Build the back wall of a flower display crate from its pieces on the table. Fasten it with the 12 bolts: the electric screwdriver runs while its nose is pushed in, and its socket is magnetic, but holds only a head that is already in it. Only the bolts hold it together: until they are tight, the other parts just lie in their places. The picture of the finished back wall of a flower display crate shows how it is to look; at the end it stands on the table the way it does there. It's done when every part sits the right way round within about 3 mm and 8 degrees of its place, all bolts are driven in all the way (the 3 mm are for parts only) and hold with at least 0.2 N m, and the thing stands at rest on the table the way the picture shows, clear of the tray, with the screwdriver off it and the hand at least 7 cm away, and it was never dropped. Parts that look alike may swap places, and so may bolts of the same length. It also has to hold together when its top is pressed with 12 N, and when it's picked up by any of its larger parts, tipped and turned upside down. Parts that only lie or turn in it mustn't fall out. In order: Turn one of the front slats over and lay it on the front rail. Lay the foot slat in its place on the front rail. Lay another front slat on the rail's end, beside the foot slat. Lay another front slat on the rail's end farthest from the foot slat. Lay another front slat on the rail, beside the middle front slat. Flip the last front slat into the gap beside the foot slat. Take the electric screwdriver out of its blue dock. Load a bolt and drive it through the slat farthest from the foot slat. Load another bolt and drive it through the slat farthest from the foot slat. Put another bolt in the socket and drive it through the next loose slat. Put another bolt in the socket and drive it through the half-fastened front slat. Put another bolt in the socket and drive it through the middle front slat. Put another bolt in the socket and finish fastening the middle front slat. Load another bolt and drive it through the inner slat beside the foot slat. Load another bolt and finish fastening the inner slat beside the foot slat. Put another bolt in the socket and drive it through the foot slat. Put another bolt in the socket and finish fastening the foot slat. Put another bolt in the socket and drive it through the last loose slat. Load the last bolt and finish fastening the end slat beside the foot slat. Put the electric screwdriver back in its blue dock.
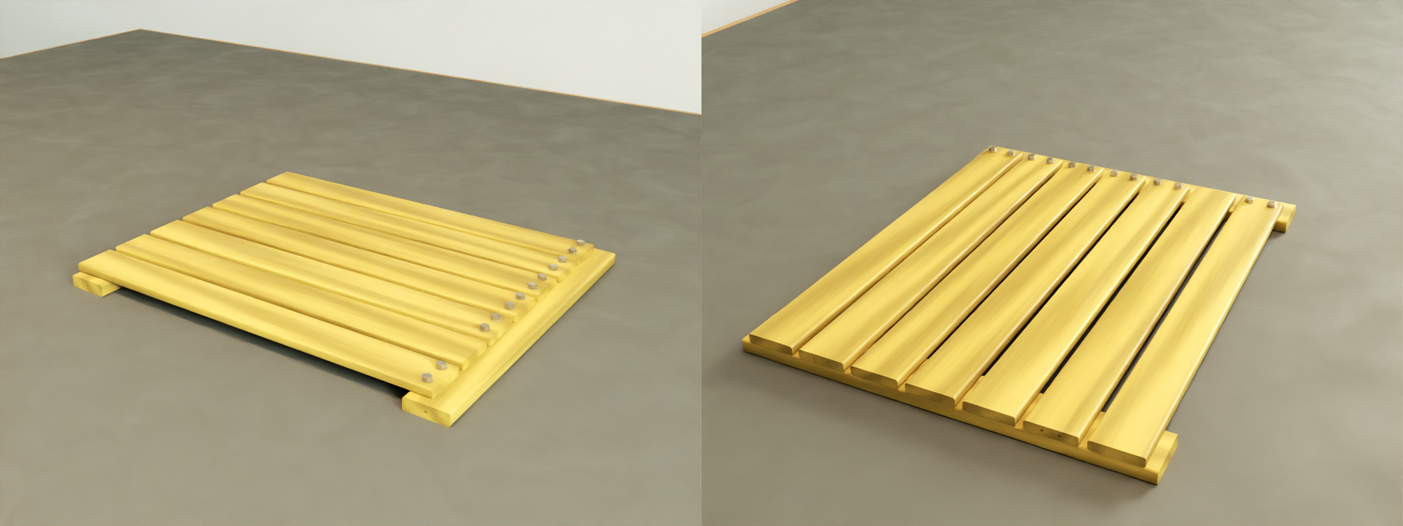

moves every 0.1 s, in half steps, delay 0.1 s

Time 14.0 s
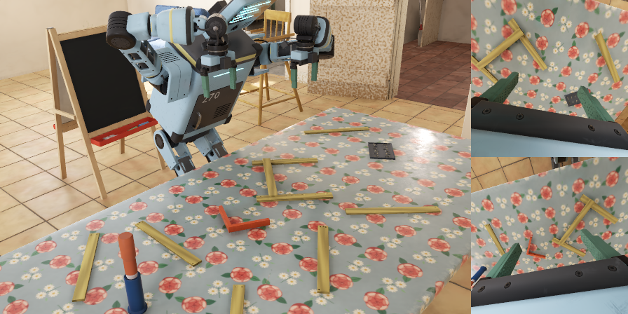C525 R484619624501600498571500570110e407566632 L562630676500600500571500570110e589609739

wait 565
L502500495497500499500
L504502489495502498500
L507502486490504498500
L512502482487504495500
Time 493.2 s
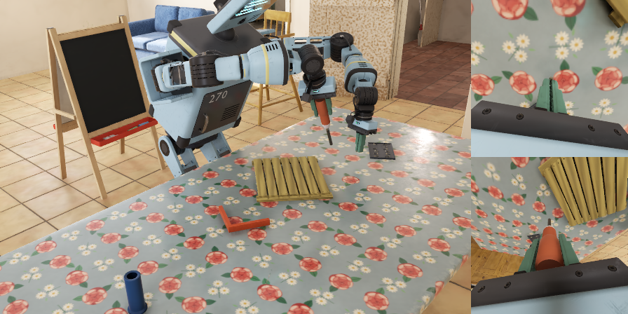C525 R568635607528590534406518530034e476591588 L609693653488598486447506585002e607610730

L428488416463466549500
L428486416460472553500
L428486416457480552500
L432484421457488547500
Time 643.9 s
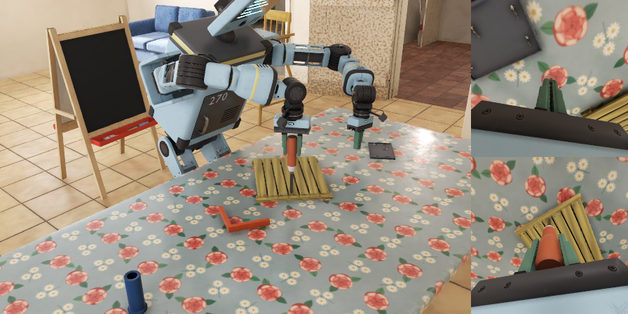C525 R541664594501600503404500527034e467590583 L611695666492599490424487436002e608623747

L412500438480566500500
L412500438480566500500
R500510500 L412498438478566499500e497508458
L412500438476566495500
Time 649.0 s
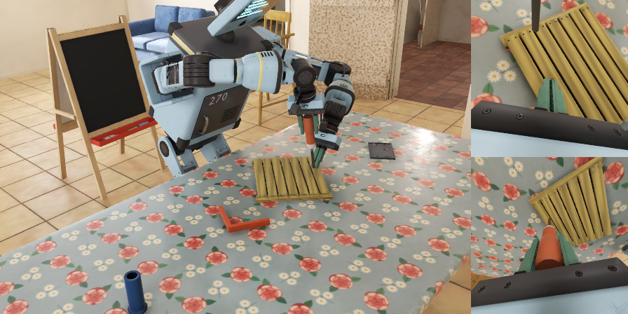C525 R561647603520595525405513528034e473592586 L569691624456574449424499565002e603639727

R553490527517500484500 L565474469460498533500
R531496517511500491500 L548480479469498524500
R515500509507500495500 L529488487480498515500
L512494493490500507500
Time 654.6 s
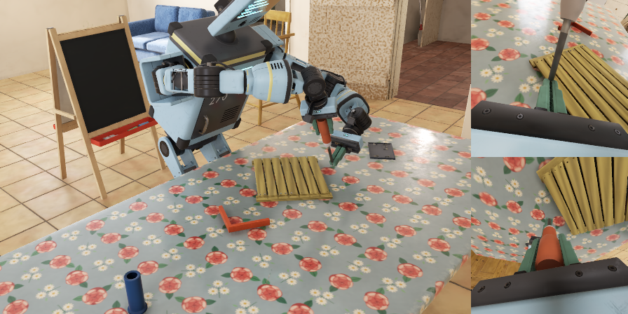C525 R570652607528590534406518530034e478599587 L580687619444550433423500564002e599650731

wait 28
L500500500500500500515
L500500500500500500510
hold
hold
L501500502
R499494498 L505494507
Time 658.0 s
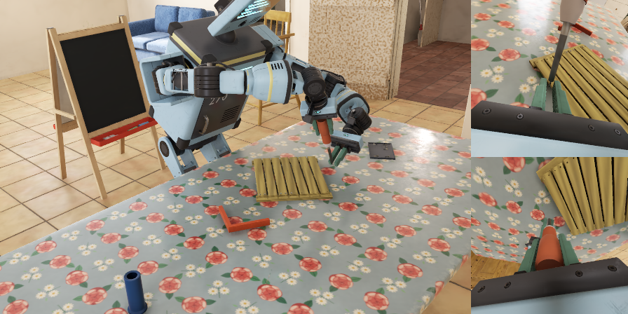C525 R570652607528590534406518530034e478599587 L580687619444550433423500564012e600650731

R498492496 L514490516503498501500
R494490496 L526488530511494504500
R486492493495500504500 L541492543521488508500
R469496485489500509500 L552498554534478513500
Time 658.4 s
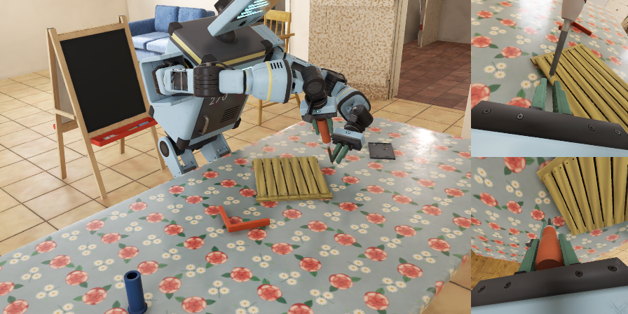C525 R569651607528590534406518530034e477598587 L583685623445551434422497563012e601648734

R452504475482500514500 L560506563547468518497
R430512465475500522500 L566510569556458519509e521444532
R422518462470500526500 L567514573560452517497
R425520463471500524500e478466501 L570516574560448517500
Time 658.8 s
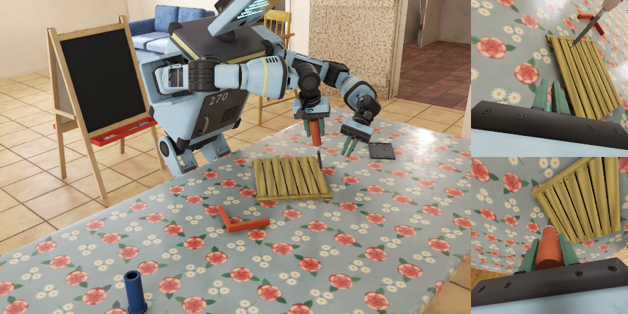C525 R557653601515597519404509527034e472591585 L598686637454568443411467532011e606635743

R439524470476500519500 L572518573557446516504
R461524480484500514500 L573516573556442513500
R480520489491500508500 L573512573553438507500e505458515
R492518497 L572516573550436504500
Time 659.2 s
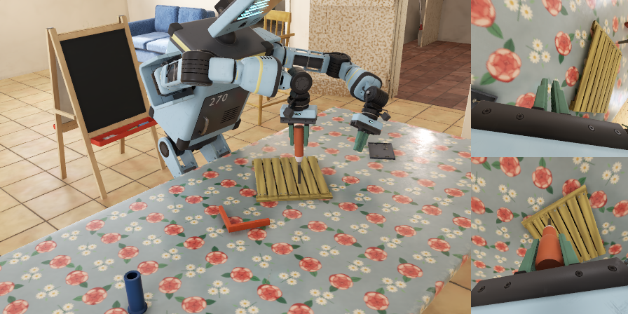C525 R546657595503600504404502526034e470588586 L611689651465583457412455483008e607630747

R498510501 L572514575546434501500
R498506501 L571516576546432500500
L572512573542432497500
L573512573538430492500
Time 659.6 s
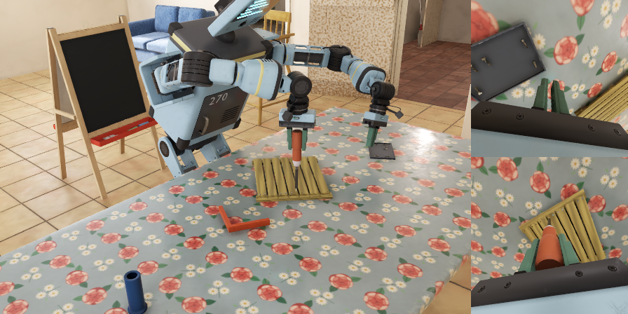C525 R545660595501600502404501527034e470589585 L629693669482596478440472425008e608623750

L570512570535432489500
L557516560527442488500e501488497
L542520545521456488500
L527524527514472492500
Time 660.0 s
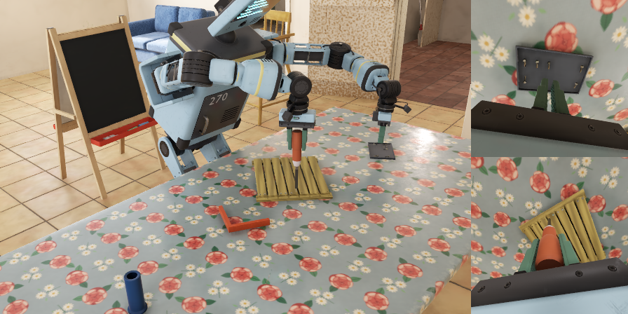C525 R545660595501600502404501527034e470588585 L643696683496600496481495402008e608621750

L514526516507484497500
L505520507
L500512500
hold
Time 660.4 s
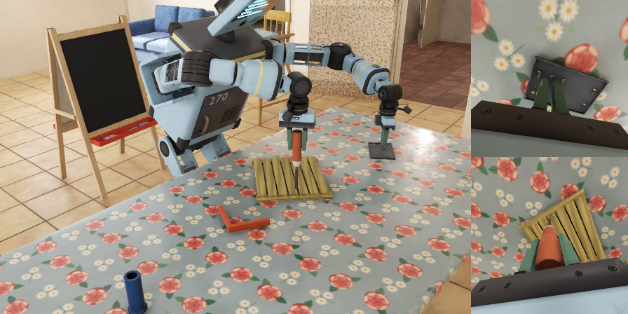C525 R545660595501600502404501527034e470588585 L646701686498600500491500400008e608622749

hold
hold
hold
hold
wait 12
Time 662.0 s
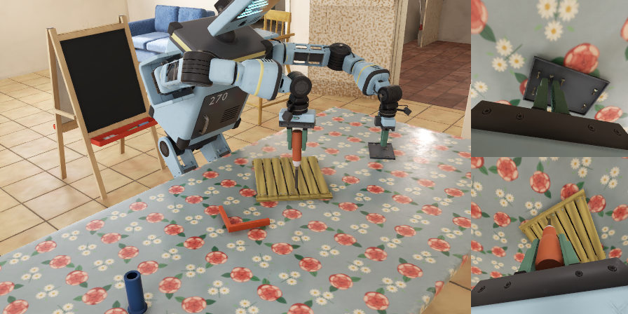C525 R545660595501600502404501527034e470588585 L646701686498600500491500400008e608622748

hold
hold
hold
hold
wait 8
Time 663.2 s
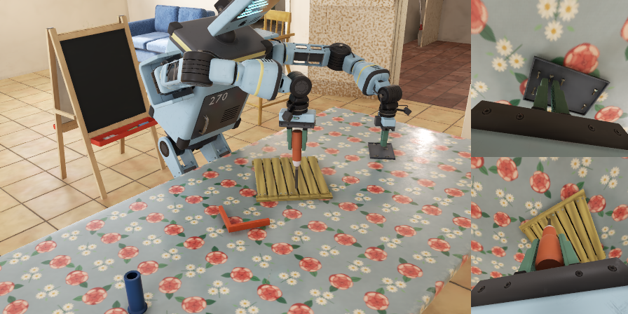C525 R545660595501600502404501527034e470588585 L646701686498600500491500400008e608622748

hold
hold
hold
hold
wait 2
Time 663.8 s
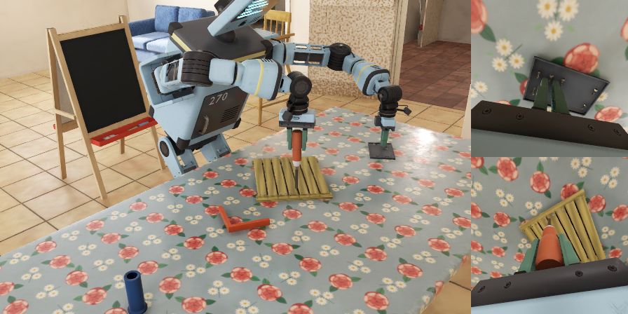C525 R545660595501600502404501527034e470588585 L646701686498600500491500400008e608622748

hold
hold
hold
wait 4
R499498498 L500502500500506500500
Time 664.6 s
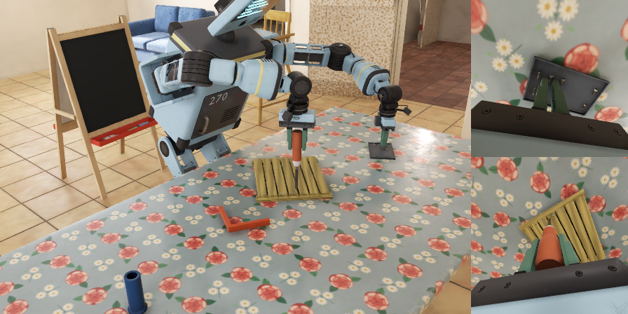C525 R545660595501600502404501527034e470588585 L646701686498600500491500400008e608622748

R499500494 L500502500500510500500
R498500495 L500504500500508500500
R498500496 L500504500
R499500498 L500506500
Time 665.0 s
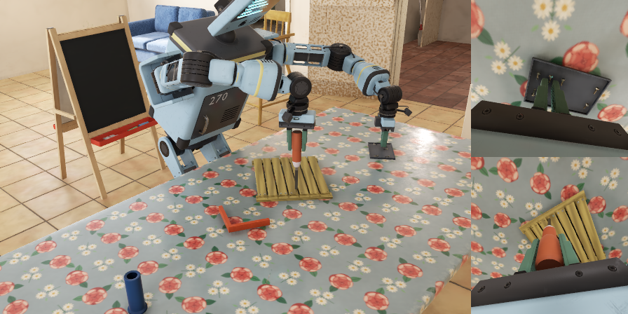C525 R545661594501600502404501527034e470589585 L646702686498600500485500401008e608623748

R500502500 L500508500
R498504501 L500508500
R500504500
R500504500 L501502502
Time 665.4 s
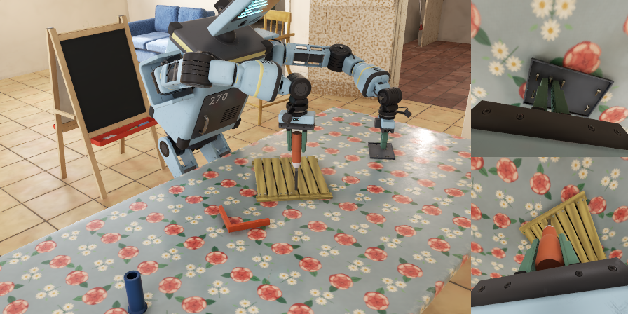C525 R545662594501600502404501527034e470589585 L646703686498600501486500401008e608624748

R500506500 L500502500500500500497
R500506500
R500504500 L500500500
R500502500 L501500502500500500504
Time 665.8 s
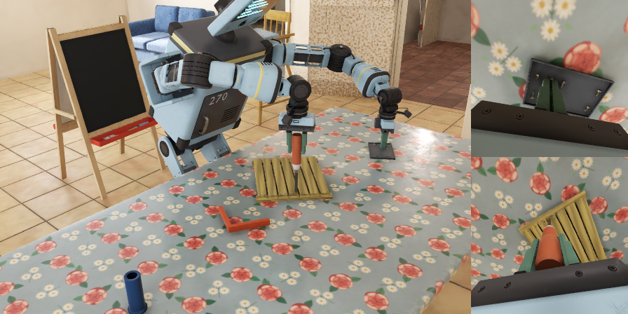C525 R545663594501600502404501527034e470590585 L646703686498600501485500401002e608624748

hold
L500500500
hold
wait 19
R500500500 L500500500500500500497
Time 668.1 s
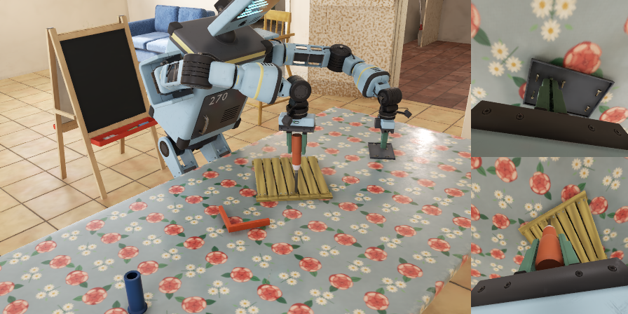C525 R545663594501600502404501527034e470590585 L646703686498600501485500401003e608624748

R500504500
R500508500
R500510500 L500500500500500500509
R500512500
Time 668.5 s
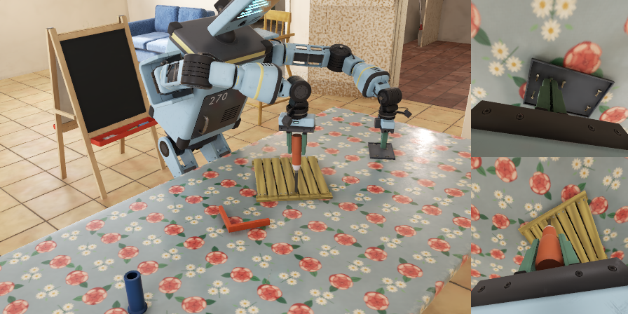C525 R545664594501600502404501527034e470590585 L646703686498600501485500401002e608624748

R500512500
hold
L502494499
L502486499500500500509
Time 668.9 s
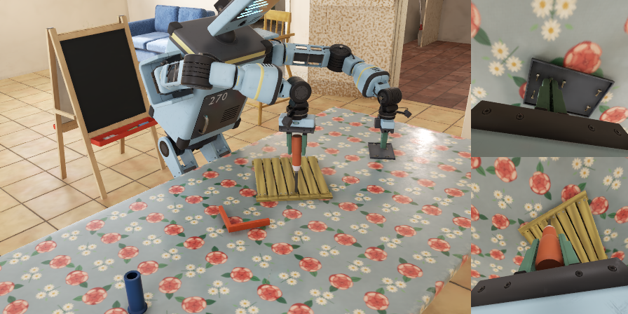C525 R545664594501600502404501527034e470591585 L646703686498600501485500401002e608624748

L496476495500504500500
R498510501 L487472490498510501500
L469474479496522502500
L451478467493534503500
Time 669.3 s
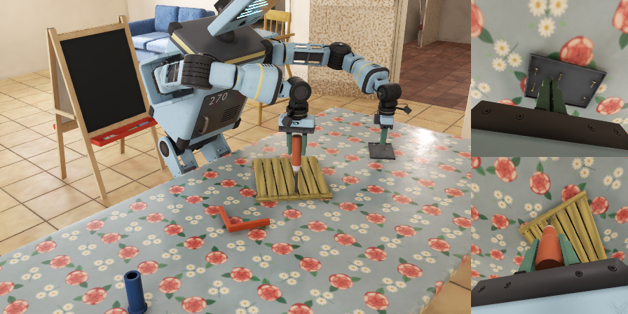C525 R545664594501600502404501527034e470590585 L643697683498600499477499403002e608621749

L432486454491548504500
L417494445489558505500e500496491
R499510498 L410500439487562506500
L412500438485562505500
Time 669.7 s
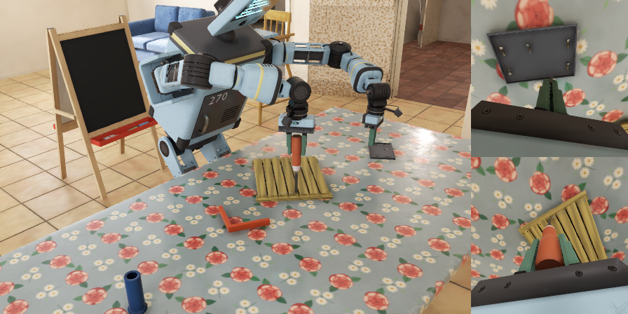C525 R545664594501600502404501527034e470590585 L626695672493600493440490420002e608621748

L411502441484562503500
L411500441483562501500
R500510500 L411498441480562500500e501504471
L411498441480562500500
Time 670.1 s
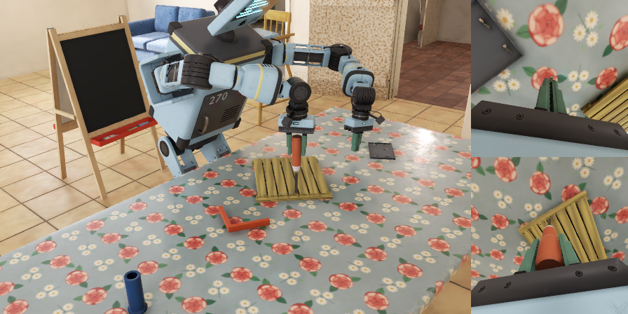C525 R545665594501600502404501527034e470591585 L605695660487598485411482458002e608622743

L411498441481560497500
L410498439479560496500
L411500441478560494500
L411500441478560494500
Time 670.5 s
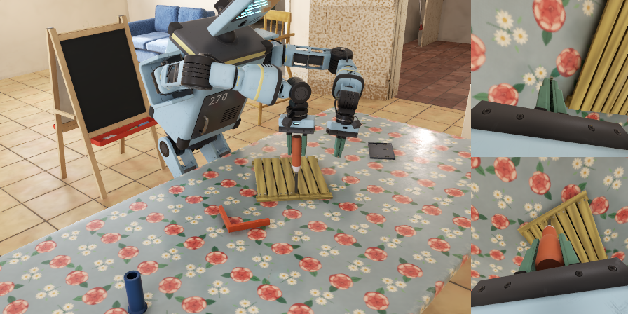C525 R545665594501600502404501527034e470591585 L588695649482596478402481499002e607624736

L411498441477560493500e490508448
R500510500 L413498442476558491500
L421500445477552493500
R500510500 L429506453480546494500
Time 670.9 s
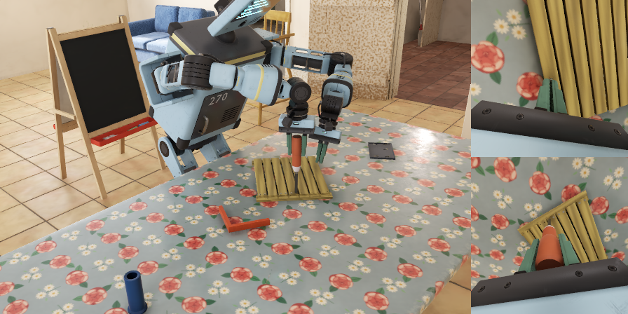C525 R545665594501600502404501527034e470591585 L569695637476593471411491545002e605627725

L449510463484534494500
L465514476489522496500
R500510500 L484518489495510498500
L494518496
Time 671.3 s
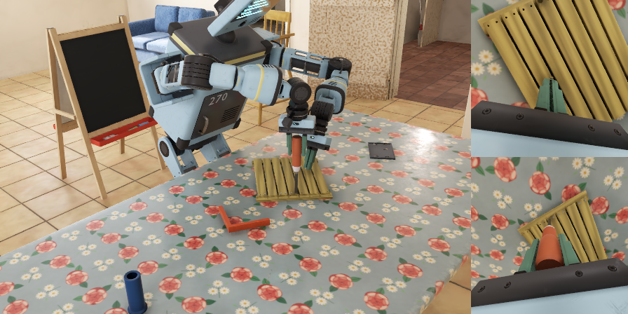C525 R545665594501600502404501527034e470591585 L558698630473591467424500565002e602631717

L500516500
L502510499
R499510498 L502506499
L502504499500500500500
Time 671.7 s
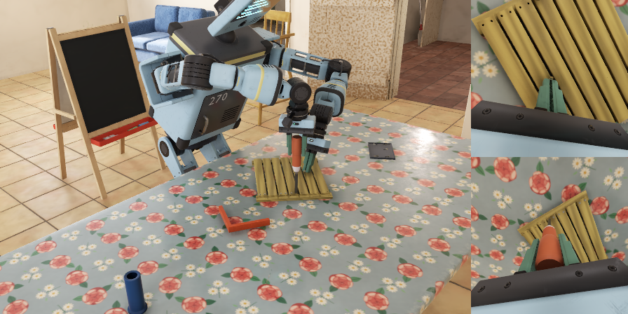C525 R545665594501600502404501527034e470591585 L558699630473590467423500564002e602632717

hold
R500510500
hold
hold
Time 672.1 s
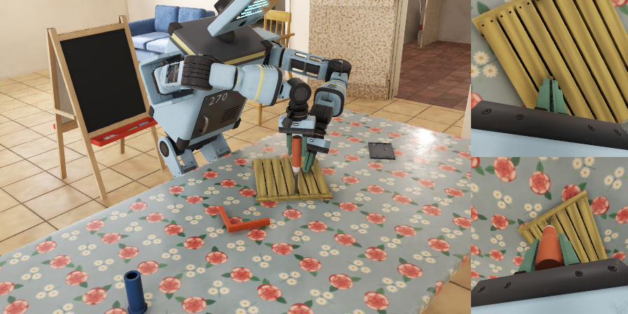C525 R545665594501600502404501527034e470591585 L558699630473590467424500565002e602632717

hold
hold
hold
hold
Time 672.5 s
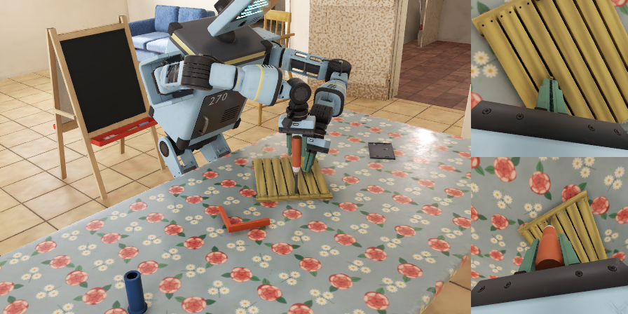C525 R545665594501600502404501527034e470591585 L558699630473590467424500565002e602632717

hold
hold
hold
hold
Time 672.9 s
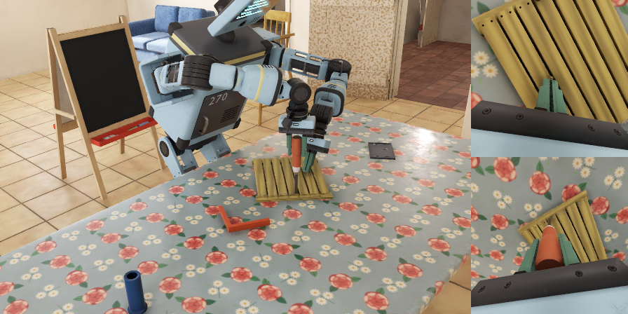C525 R545665594501600502404501527034e470591585 L558699630473590467424500565002e602632717

hold
hold
hold
hold
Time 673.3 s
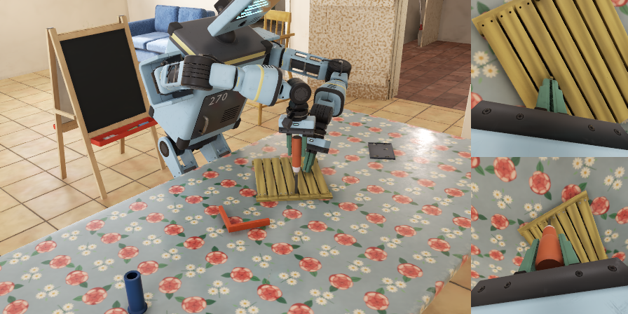C525 R545665594501600502404501527034e470591585 L558699630473590467424500565002e602632717

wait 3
R500498500
R500486500
R500478500
R500468500
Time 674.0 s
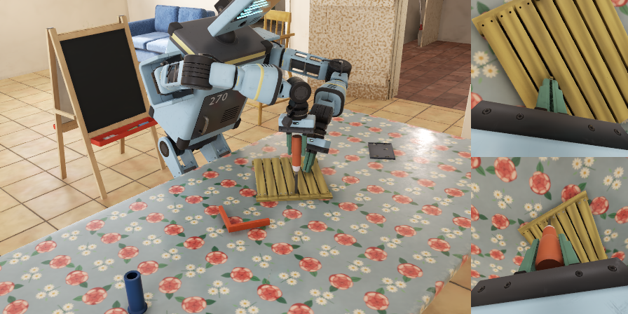C525 R545663594501600502404501527034e470590585 L558699630473590467424500565002e602632717

R500472500
R503476501
R509470505504500498500 L503498501
R520462511508500494500 L504490500499500503500
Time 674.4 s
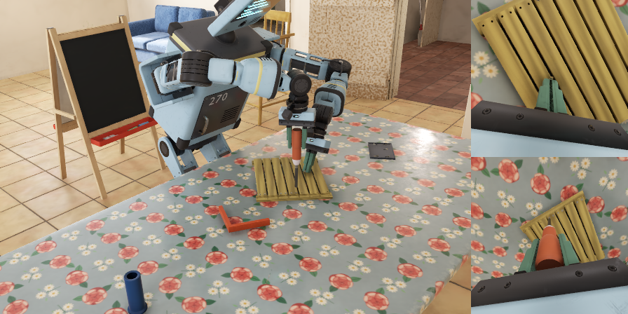C525 R546657594502600503404501527034e470588585 L558699630473590467424500565002e602632717

R537458519516500486500 L514480492491500508500e507494516
R554462529522500481500 L527472486482500514500
R569466537527500477500 L546468475470500526500
R578472542530500474500 L562468468461500535500
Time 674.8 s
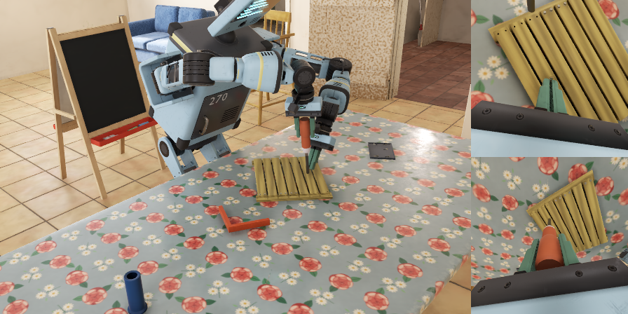C525 R554650599512598516404507527034e471589586 L562694627465584459424500565002e603632720

R566480536527500477500 L570470465457500536500
R551488526521500482500 L567474468458498534500
R531494517512500488500 L553480477467498525500
R516500511 L535486485477500517500
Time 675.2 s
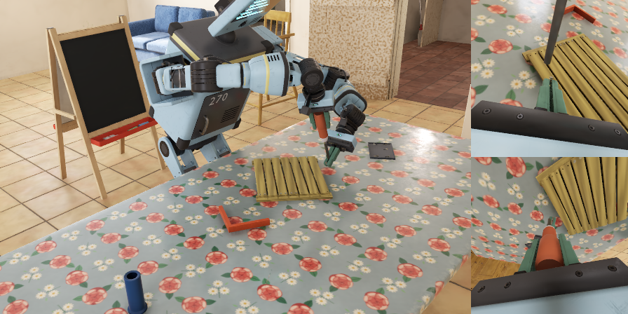C525 R568646606527590533406517529034e476595587 L578688620446555436423500564002e601646731

R504500505501500497500 L514492492489500509500
hold
hold
hold
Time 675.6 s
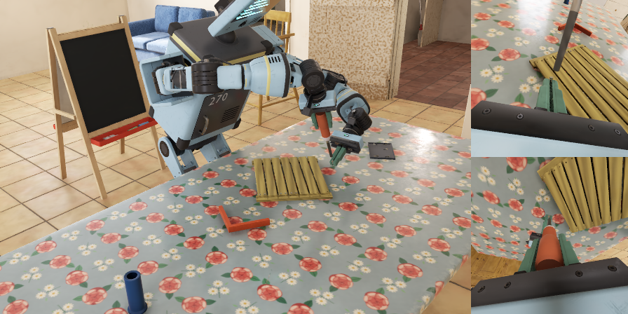C525 R569646607528590534406518529034e477596587 L580687619444550434423500564002e600648731

hold
L500500500
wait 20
R500502500
R501508497
R503512497
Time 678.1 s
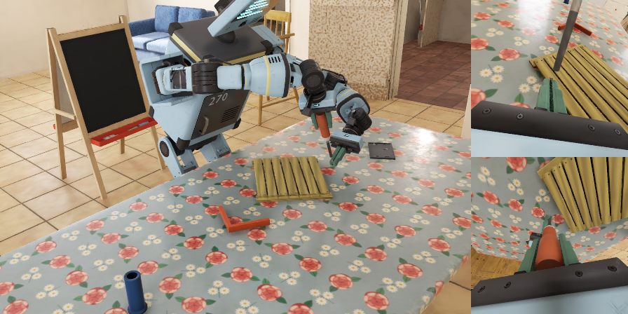C525 R569646607528590534406518529034e477596587 L580687619444550434423500564002e600648730

R504512498
R503510501
R502508504
R502506504
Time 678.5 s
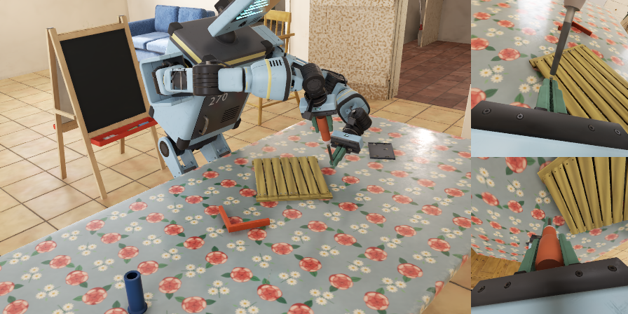C525 R569649607528590534406518529034e477598587 L580687619444550434423500564002e600648730

R502506504
R504508505
R505514507
R504516509 L500496500
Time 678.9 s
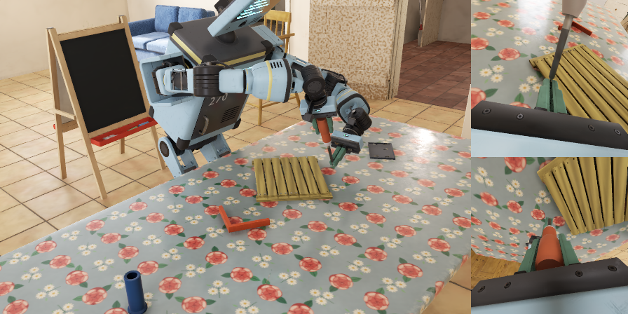C525 R570651607528590534406518529034e478599587 L580687619444550434423500564003e600648731

R502510505
R502506504
hold
R501506502
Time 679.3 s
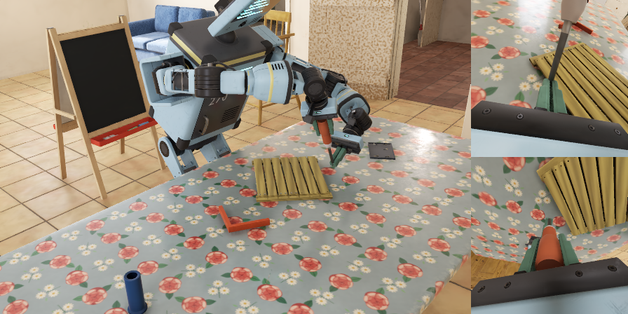C525 R571653608528590534406518529034e479599587 L580688620444551434423500564002e600648731

hold
R498504501
R497496499
R497492497
hold
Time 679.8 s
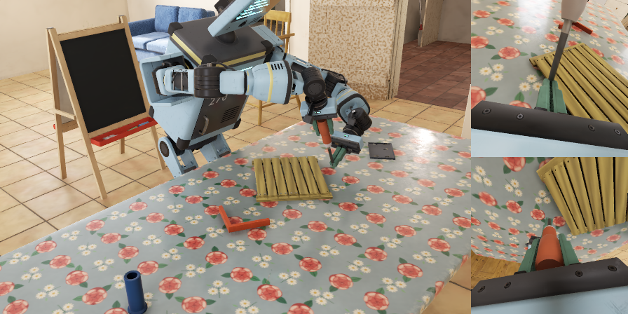C525 R570652608528590534406518529034e478599587 L580687619444550434423500564002e600648731

hold
hold
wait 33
L500500500498500501515
L500500500498500501510
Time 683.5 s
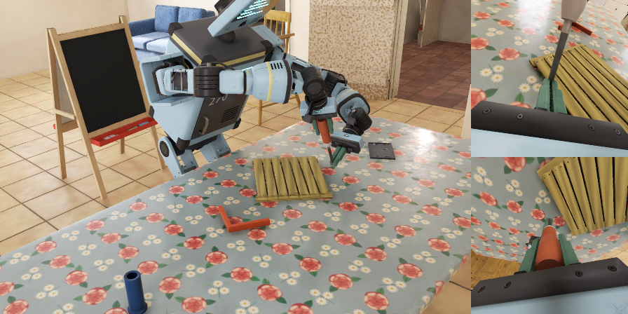C525 R570652607528590534406518529034e478599587 L580687619444550434423500564002e600648731

hold
hold
L502500504
R499494498 L505494511
